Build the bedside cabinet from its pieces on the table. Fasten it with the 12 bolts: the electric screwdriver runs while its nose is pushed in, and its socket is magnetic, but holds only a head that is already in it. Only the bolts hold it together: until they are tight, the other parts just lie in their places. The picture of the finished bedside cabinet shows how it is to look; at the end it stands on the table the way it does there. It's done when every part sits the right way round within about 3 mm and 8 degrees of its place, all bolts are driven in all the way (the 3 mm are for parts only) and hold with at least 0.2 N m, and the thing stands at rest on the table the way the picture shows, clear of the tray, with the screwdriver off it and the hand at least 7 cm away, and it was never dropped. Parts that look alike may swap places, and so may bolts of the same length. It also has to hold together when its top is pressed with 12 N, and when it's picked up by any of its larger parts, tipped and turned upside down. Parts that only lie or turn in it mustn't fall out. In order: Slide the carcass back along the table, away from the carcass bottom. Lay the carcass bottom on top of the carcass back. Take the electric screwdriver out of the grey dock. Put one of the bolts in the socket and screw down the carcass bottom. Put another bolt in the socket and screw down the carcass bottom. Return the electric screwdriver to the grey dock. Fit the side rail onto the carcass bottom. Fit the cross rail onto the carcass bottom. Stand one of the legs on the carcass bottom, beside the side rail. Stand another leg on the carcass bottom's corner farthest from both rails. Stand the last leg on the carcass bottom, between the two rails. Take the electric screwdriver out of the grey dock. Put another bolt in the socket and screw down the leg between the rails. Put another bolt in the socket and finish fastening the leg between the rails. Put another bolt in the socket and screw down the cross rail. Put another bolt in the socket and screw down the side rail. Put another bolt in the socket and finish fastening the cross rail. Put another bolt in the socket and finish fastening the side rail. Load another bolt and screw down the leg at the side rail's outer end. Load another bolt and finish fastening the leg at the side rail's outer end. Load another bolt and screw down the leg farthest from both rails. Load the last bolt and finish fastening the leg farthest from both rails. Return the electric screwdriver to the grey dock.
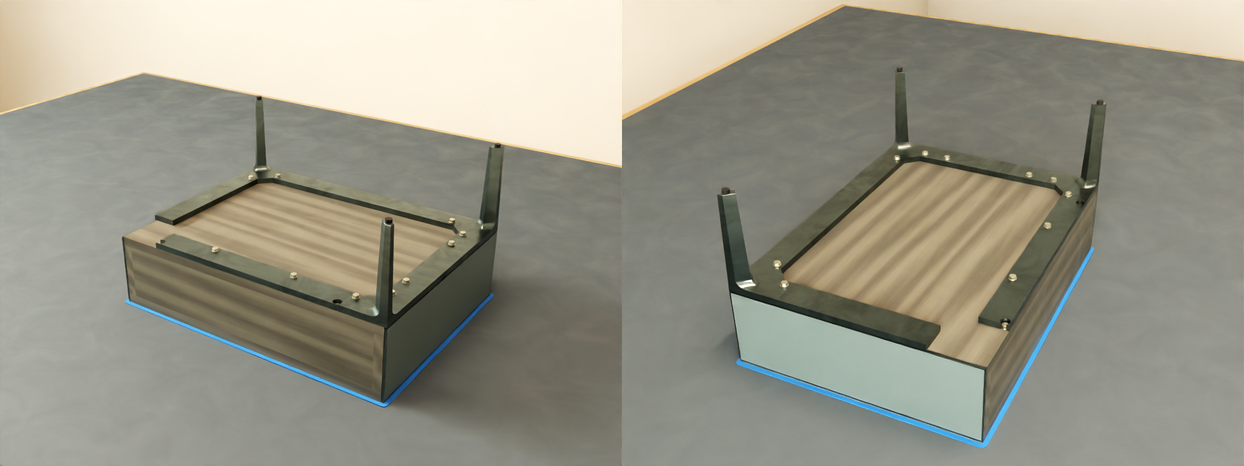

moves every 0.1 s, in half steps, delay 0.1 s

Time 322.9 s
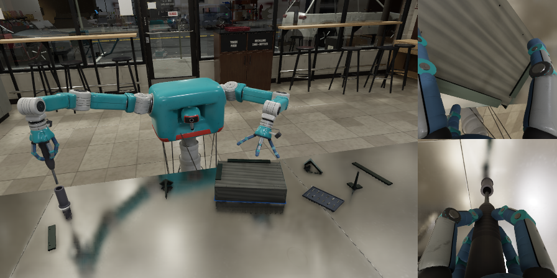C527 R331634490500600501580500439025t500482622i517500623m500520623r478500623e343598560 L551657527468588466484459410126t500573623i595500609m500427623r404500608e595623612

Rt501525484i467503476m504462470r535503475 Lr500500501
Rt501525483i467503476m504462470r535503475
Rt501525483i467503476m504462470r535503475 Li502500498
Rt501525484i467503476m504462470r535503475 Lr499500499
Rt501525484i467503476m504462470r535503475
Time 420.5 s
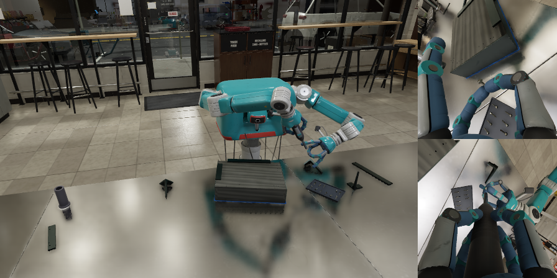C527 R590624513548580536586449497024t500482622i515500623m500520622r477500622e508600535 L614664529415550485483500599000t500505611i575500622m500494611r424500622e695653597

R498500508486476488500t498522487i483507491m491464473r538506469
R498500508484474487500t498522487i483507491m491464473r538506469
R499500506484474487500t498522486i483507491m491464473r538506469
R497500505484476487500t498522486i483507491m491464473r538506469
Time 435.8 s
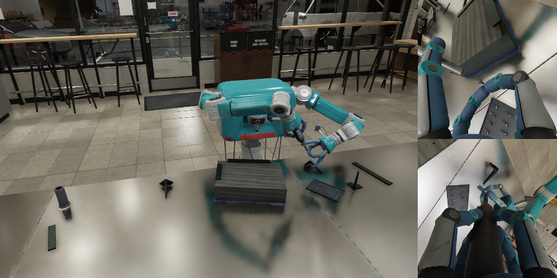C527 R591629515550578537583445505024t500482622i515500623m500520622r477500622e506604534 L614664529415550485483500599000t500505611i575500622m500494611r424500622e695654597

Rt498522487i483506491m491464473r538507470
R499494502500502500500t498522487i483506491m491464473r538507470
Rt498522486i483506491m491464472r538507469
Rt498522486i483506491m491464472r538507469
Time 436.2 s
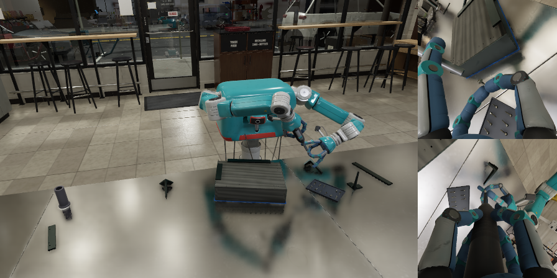C527 R592629515550578537584446501024t500482622i515500623m500520622r477500622e506603534 L614664529415550485483500599000t500505611i575500622m500494611r424500622e695654597

Rt498522486i483506491m491464473r538507469
Rt498522486i483506491m491464473r538507469
R498496504t498522486i483506491m491464473r538507469
Rt498522487i483506491m491464473r538507470
Rt498522487i483506491m491464473r538507470
Rt498522487i483506491m491464473r538507470
Rt498522486i483506491m491464472r538507469
Rt498522486i483506491m491464472r538507469
Rt498522486i483506491m491464473r538507469
Rt498522486i483506491m491464473r538507469
Rt498522486i483506491m491464473r538507469
Rt498522487i483506491m491464473r538507470
Rt498522487i483506491m491464473r538507470
Rt498522487i483506491m491464473r538507470
Rt498522486i483506491m491464472r538507469
Rt498522486i483506491m491464472r538507469
Rt498522486i483506491m491464473r538507469
Rt498522486i483506491m491464473r538507469
Rt498522486i483506491m491464473r538507469
Rt498522487i483506491m491464473r538507470
Rt498522487i483506491m491464473r538507470
Rt498522487i483506491m491464473r538507470
Rt498522486i483506491m491464472r538507469
Rt498522486i483506491m491464472r538507469
Rt498522486i483506491m491464473r538507469
Rt498522486i483506491m491464473r538507469
Rt498522486i483506491m491464473r538507469
Rt498522487i483506491m491464473r538507470
Rt498522487i483506491m491464473r538507470
Rt498522487i483506491m491464473r538507470
Rt498522486i483506491m491464472r538507469
Rt498522486i483506491m491464472r538507469
Rt498522486i483506491m491464473r538507469
Rt498522486i483506491m491464473r538507469
Rt498522486i483506491m491464473r538507469
Rt498522487i483506491m491464473r538507470
Rt498522487i483506491m491464473r538507470
Rt498522487i483506491m491464473r538507470
Rt498522486i483506491m491464472r538507469
Rt498522486i483506491m491464472r538507469
Rt498522486i483506491m491464473r538507469
Rt498522486i483506491m491464473r538507469
Rt498522486i483506491m491464473r538507469
Rt498522487i483506491m491464473r538507470
Rt498522487i483506491m491464473r538507470
Rt498522487i483506491m491464473r538507470
Rt498522486i483506491m491464472r538507469
Rt498522486i483506491m491464472r538507469
Rt498522486i483506491m491464473r538507469
Rt498522486i483506491m491464473r538507469
Rt498522486i483506491m491464473r538507469 L496492503503502499500
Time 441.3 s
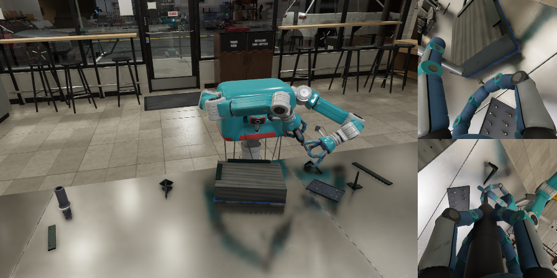C527 R591629516550578536584446501024t500482622i515500623m500520622r477500622e505604534 L614664529415550485483500599000t500505611i575500622m500494611r424500622e695654597

Rt498522487i483506491m491464473r538507470 L493486501506502501500
Rt498522487i483506491m491464473r538507470 L491484500508502502500
Rt498522487i483506491m491464473r538507470 L491484500506502501500
Rt498522486i483506491m491464472r538507469 L494484499506502501500
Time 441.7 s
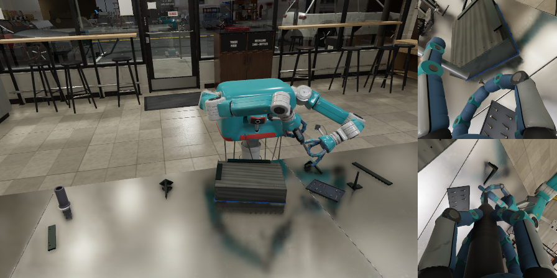C527 R591629516550578536584446501024t500482622i515500623m500520622r477500622e505604534 L612662528414550489485496599000t500505611i575500622m500494611r424500622e694653595

Rt498522486i483506491m491464472r538507469 L496488500506502501500
Rt498522486i483506491m491464473r538507469 L496490500504502500500
Rt498522486i483506491m491464473r538507469 L496494500
Rt498522486i483506491m491464473r538507469 L496494498
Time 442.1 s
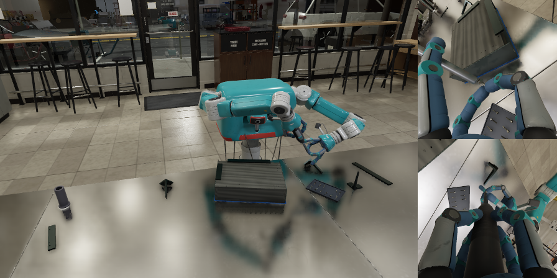C527 R591629516550578536584446501024t500482622i515500623m500520622r477500622e505604534 L611660528414550492486492599000t500505611i575500622m500494611r424500622e693652593

Rt498522487i483506491m491464473r538507470 L498492499
Rt498522487i483506491m491464473r538507470
Rt498522486i483506491m491464473r538507469 L497494501
Rt498522486i483506491m491464473r538507469 L499494502499494497500
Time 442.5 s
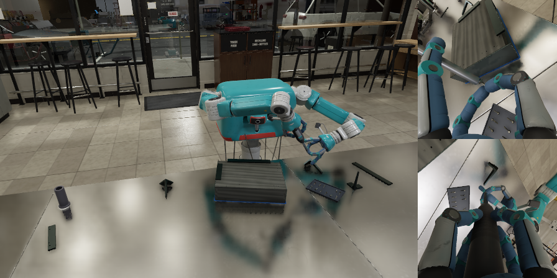C527 R591629516550578536584446501024t500482622i515500623m500520622r477500622e505604534 L611660528414550492486492599000t500505611i575500622m500494611r424500622e693651592

Rt498522486i483506491m491464472r538507469 L499494502496488495500
Rt498522486i483506491m491464473r538507469 L500496504492484494500
Rt498522486i483506491m491464473r538507469 L500496504492484494500
Rt498522486i483506491m491464473r538507469 L501496503499492497500
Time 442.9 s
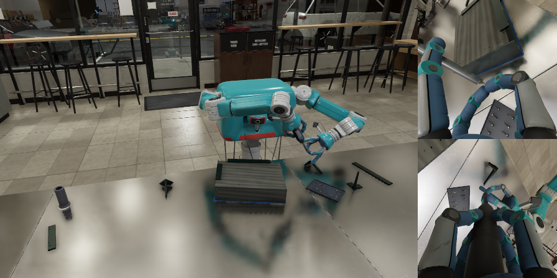C527 R591629516550578537584446501024t500482622i515500623m500520622r477500622e505603534 L611659528417553482477496597000t500505611i575500622m500494611r424500622e695650594

Rt498522486i483506491m491464473r538507469 L499496502506502501500
Rt498522486i483506491m491464473r538507469 L499496502508506502500
Rt498522487i483506491m491464473r538507470 L499496502505504503500
Rt498522486i483506491m491464473r538507469 Lt500496497
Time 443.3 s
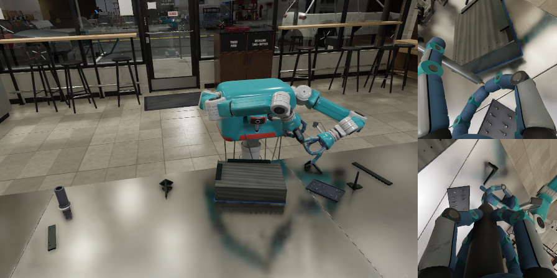C527 R591629515550578537584446501024t500482622i515500623m500520622r477500622e505604534 L611659528416553485478492597000t500505611i575500622m500494611r424500622e695649593

Rt498522486i483506491m491464473r538507469 L499496502500502500500
Rt498522486i483506491m491464473r538507469
Rt498522486i483506491m491464473r538507469
Rt498522487i483506491m491464473r538507470
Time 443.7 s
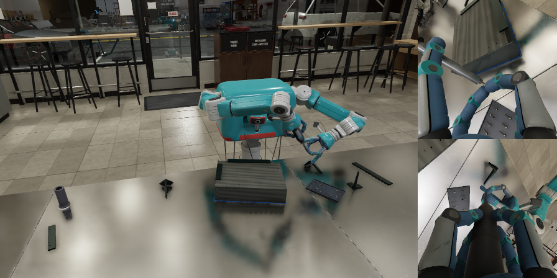C527 R591629516550578537584446501024t500482622i515500623m500520622r477500622e505604534 L611659528416553486478492597000t500505611i575500622m500494611r424500622e695649593

Rt498522487i483506491m491464473r538507470
Rt498522487i483506491m491464473r538507470
Rt498522486i483506491m491464473r538507469 Lm500508494
Rt498522486i483506491m491464473r538507469
Rt498522486i483506491m491464473r538507469
Rt498522487i483506491m491464473r538507470
Rt498522487i483506491m491464473r538507470
Rt498522486i483506491m491464473r538507469
Rt498522486i483506491m491464473r538507469
Rt498522486i483506491m491464473r538507469
Rt498522487i483506491m491464473r538507470
Rt498522487i483506491m491464473r538507470
Rt498522487i483506491m491464473r538507470
Rt498522486i483506491m491464473r538507469
Rt498522486i483506491m491464473r538507469
Rt498522487i483506491m491464473r538507470
Rt498522487i483506491m491464473r538507470
Rt498522487i483506491m491464473r538507470
Rt498522487i483506491m491464473r538507470
Rt498522487i483506491m491464473r538507470
Rt498522486i483506491m491464473r538507469
Rt498522487i483506491m491464473r538507470
Rt498522487i483506491m491464473r538507470
Rt498522487i483506491m491464473r538507470
Rt498522487i483506491m491464473r538507470
Rt498522486i483506491m491464473r538507469
Rt498522486i483506491m491464473r538507469
Rt498522487i483506491m491464473r538507470
Rt498522487i483506491m491464473r538507470
Rt498522487i483506491m491464473r538507470
Rt498522487i483506491m491464473r538507470
Rt498522486i483506491m491464473r538507469
Rt498522486i483506491m491464473r538507469
Rt498522487i483506491m491464473r538507470
R501496503504506502500t498522487i483506491m491464473r538507470
R502496501510516507500t498522487i483506491m491464473r538507470 L499496502497502501500
R502496501513522509500t498522486i483506491m491464472r538507469 L499496502495502502500
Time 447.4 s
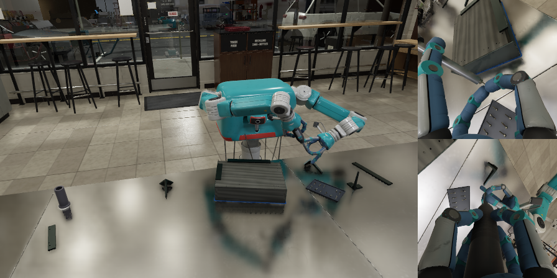C527 R591629516550578537585447497024t500482622i515500623m500520622r477500622e505603534 L611659528416553486479492597000t500505611i575500622m500494611r424500622e695649593

R499496502515526510500t498522487i483506492m491464473r538507470 L499498502
R498496504517526511500t498522487i483506492m491464473r538507470
R501496503515526510500t498522487i483506491m491464473r538507470
R503496504515526510500t498522487i483506491m491464473r538507470
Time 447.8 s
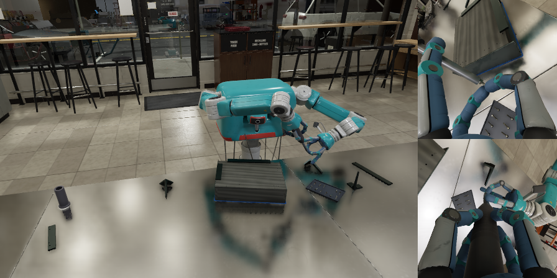C527 R592629516551578536586457472024t500482622i515500623m500520622r477500622e505603534 L611659528416552486479494598000t500505611i575500622m500494611r424500622e694650593

R503494504515526510500t498522487i483506491m491463473r538507470
R502494501515524510500t498522486i483506490m491463472r538507469 L499498502
R502496501515524510500t498522486i483506490m491463472r538507469
R501496503517526511500t498522486i483506490m491464473r538507469
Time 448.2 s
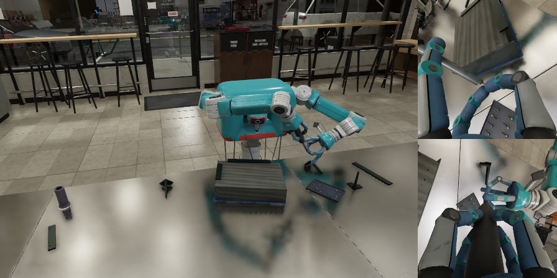C527 R592629516551578536582469451024t500482622i515500623m500520622r477500622e505602534 L611660528416552486479494598000t500505611i575500622m500494611r424500622e694650594

R501496503517526511500t498522487i483506491m491464473r538507470e501488503 L499496502
R501496503515524510500t498522487i483506491m491464473r538507470
R502496501515524510500t498522487i483506491m491464473r538507470 L499494502
R500494500515526510500t498522487i483506491m491464473r538507470
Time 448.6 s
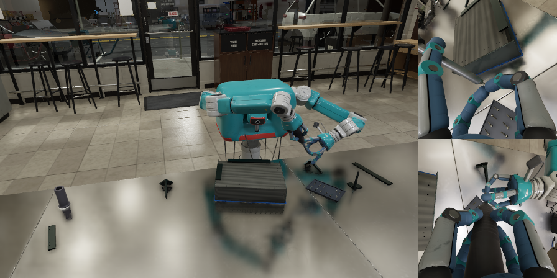C527 R592629516551578536573483433024t500482622i515500623m500520622r477500622e505600535 L611659527416552486479494598000t500505611i575500622m500494611r424500622e695650593

R498496499514526512500t498522487i483506491m491464473r538507470
R498496499514526512500t498522487i483506491m491463473r538507470
R499496502517526511500t498522487i483506491m491464474r538507470 L497498501
R501496503515524510500t498522487i483506491m491464474r538507470
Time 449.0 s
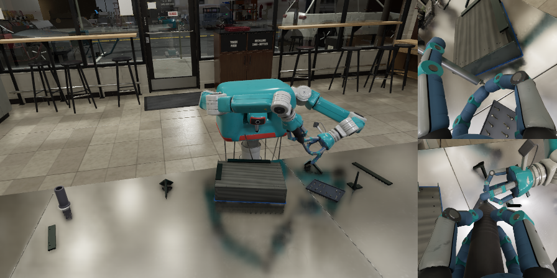C527 R592628515551578535559498419024t500482622i515500623m500520622r477500622e505599535 L611659527416552486479494598000t500505611i575500622m500494611r424500622e694650593

R501498503515524510500t498522487i483506491m491464473r538507470 L499496502
R501498503511520508500t498522487i483506491m491463473r538507470
Rt498522487i483506491m491464473r538507470 L499494502503500499500
Rt498522487i483506491m491464474r538507470 L499494502504498500500
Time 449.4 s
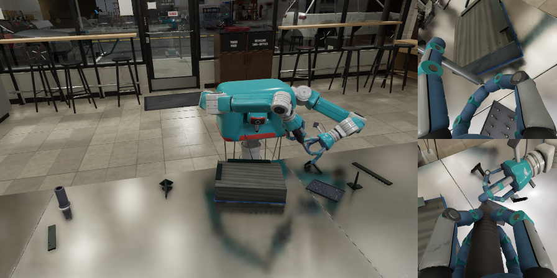C527 R593629516551579535547508412024t500482622i515500623m500520622r477500622e505598535 L611659527416552486479493598000t500505611i575500622m500494611r424500622e694650593

R501496503500500500500t498522487i483506491m491464474r538507470 L499494502503498499500
Rt498522487i483506491m491464474r538507470
Rt498522487i483506491m491464473r538507470
Rt498522487i483506491m491464473r538507470
